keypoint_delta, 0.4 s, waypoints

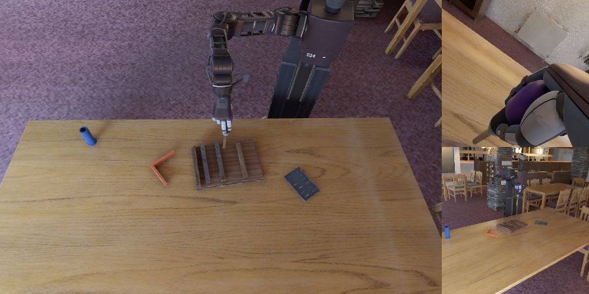R 35 764 562, 9 100 -1, -6 -1 -100, 22, tips 13 22 104, 20 56 105, 5 58 105, -8 36 47, -18 35 43. Base. Camera 1180, 1 85 52, 100 -2 0

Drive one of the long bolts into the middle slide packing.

R498500500500500485502500514t501515496i498494498m500494499r500500500l500500500 B502539500
